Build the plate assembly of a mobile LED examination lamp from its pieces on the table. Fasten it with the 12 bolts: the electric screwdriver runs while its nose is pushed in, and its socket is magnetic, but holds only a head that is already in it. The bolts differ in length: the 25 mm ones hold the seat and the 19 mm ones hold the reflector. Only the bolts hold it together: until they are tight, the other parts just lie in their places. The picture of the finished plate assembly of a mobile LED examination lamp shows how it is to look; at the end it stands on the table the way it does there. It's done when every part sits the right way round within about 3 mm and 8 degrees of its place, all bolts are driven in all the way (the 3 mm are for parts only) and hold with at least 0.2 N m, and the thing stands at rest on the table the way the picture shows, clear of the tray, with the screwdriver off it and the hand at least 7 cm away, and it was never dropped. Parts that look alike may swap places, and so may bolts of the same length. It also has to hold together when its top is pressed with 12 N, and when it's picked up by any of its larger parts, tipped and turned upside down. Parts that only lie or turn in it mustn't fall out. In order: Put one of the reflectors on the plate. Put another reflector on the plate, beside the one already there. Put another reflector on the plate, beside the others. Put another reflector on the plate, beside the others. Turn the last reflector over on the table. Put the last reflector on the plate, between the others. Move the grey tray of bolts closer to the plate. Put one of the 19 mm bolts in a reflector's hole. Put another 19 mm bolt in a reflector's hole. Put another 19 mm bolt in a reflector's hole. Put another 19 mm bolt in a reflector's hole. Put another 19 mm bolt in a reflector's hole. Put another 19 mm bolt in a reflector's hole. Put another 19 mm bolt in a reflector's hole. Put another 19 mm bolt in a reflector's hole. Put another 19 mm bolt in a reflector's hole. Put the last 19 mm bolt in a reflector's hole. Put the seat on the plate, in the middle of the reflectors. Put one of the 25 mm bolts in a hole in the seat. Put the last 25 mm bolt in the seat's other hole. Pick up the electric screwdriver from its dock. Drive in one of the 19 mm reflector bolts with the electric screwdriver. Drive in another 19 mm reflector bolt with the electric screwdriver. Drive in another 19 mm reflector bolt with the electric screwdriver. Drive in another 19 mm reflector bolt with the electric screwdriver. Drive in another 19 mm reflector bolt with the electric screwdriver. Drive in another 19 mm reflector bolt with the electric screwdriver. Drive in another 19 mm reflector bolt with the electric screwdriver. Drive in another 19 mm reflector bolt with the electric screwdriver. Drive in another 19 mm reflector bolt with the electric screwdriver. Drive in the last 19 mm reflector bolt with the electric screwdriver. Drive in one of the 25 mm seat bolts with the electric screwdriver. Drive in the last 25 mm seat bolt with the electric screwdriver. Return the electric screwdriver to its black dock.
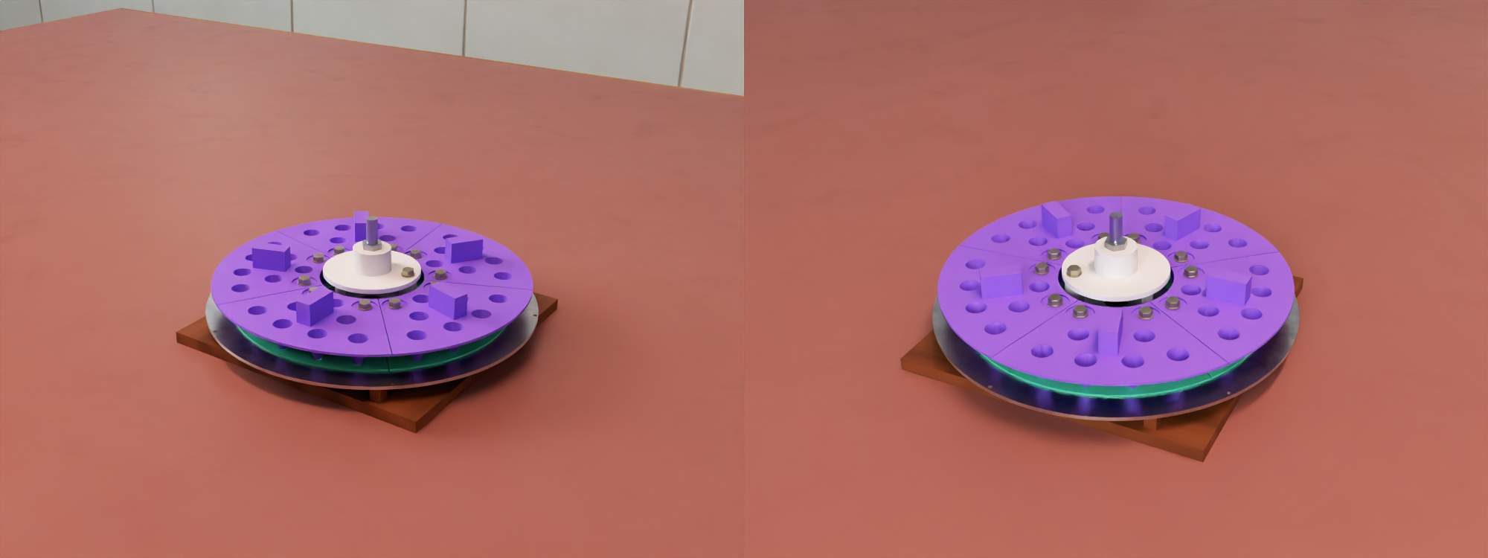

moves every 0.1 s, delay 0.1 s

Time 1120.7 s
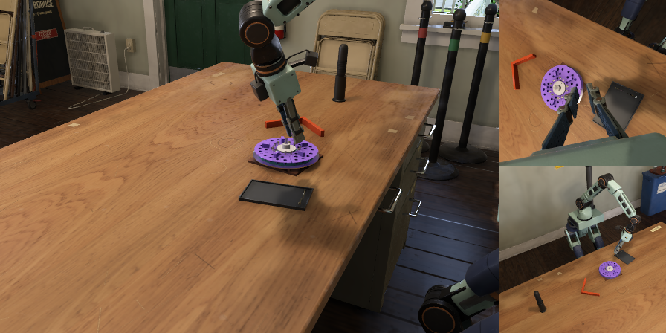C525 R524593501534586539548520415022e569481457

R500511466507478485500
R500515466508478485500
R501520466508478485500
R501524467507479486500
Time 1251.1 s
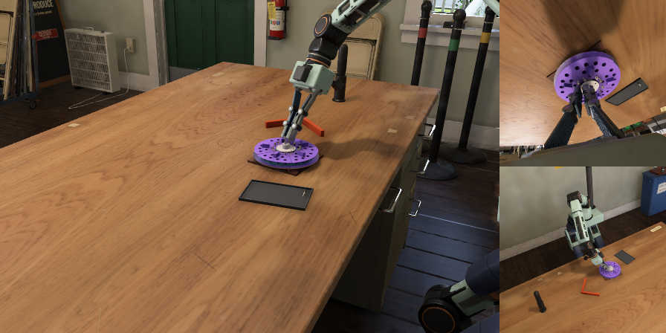C525 R525607542463587466561495421006e602495517

hold
hold
R500500500500500500505
hold
hold
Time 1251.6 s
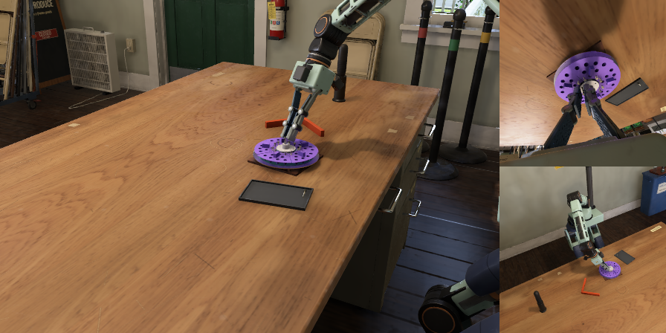C525 R525607542463587466561495421011e602495517

hold
hold
hold
hold
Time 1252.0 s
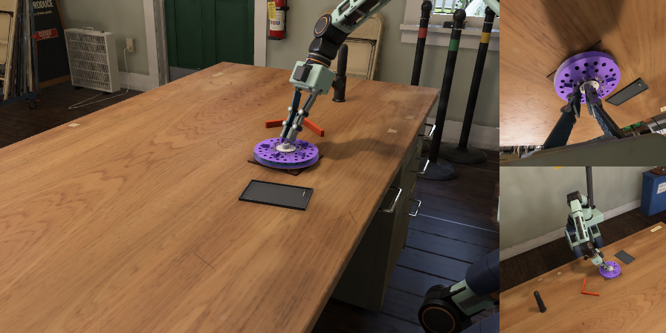C525 R525607542463587466561495421011e602495517

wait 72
R500498500
R500495500
R500491500
R501488499499501499500e498492493
R501484497498503497500
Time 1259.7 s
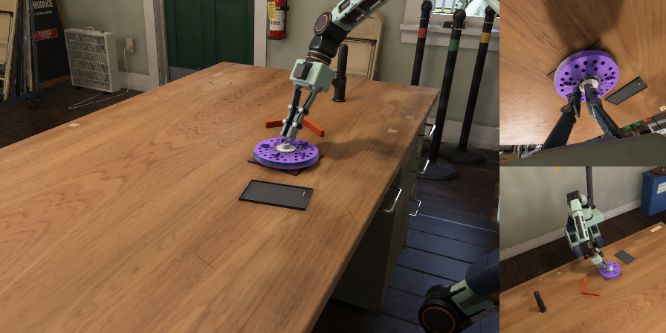C525 R525604542463587466561495421011e602493516

R500483494496507495500
R502483491494511491500
R503484486492514488500
R503486483491517486500
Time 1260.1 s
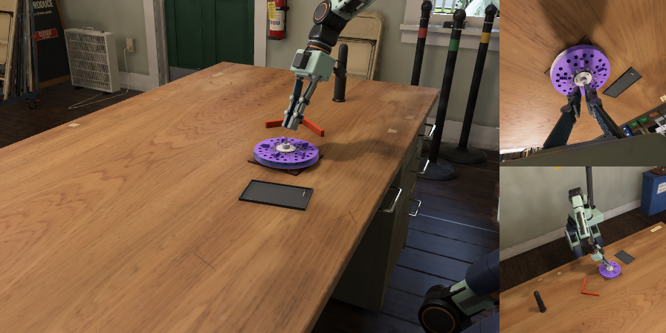C525 R526597539468588464549483414011e599488510

R503489481489519484505
R501491481489520483500
R501493481489520483500
R502494481489520484500
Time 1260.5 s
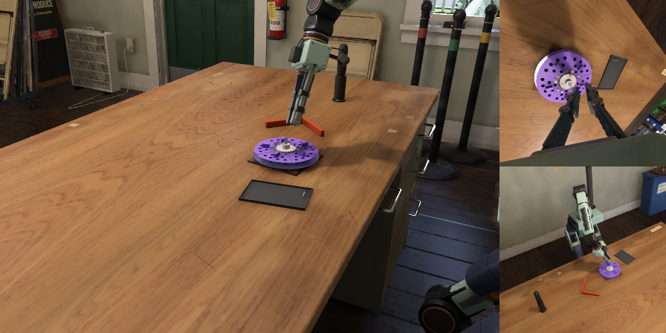C525 R527592531478588459516461409016e594485505

R503496481489520484500
R504498481489520484500
R503500481488520484506
R503503482488519484500
